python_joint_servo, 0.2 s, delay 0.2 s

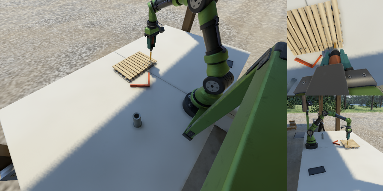R joints 10 34 -9 77 -18 82 -41, 477 -134 914, 0 -1 -100, -3 -100 1, 33. Camera 29 445 1297, 40 -44 -80, -74 -67 0
arm.servo_j([0.174, 0.599, -0.154, 1.343, -0.318, 1.433, -0.710])
arm.gripper.move(0.033)

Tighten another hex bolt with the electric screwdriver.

arm.servo_j([0.174, 0.608, -0.152, 1.346, -0.311, 1.417, -0.704])
arm.gripper.move(0.023)
